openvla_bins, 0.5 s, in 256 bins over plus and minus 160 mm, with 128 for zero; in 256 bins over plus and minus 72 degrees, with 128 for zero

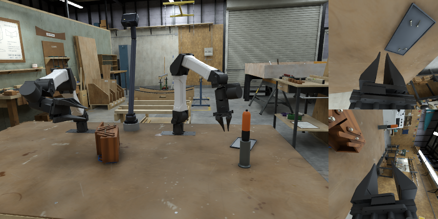R -321 14 924, 96 26 -14, 24 -96 -12, 40. L 302 96 1126, 12 99 2, 94 -10 -34, 16. Camera 419, -3 -98 -21

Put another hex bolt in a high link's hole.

128 128 128 128 128 128 137 205 146 150 142 118 131 54
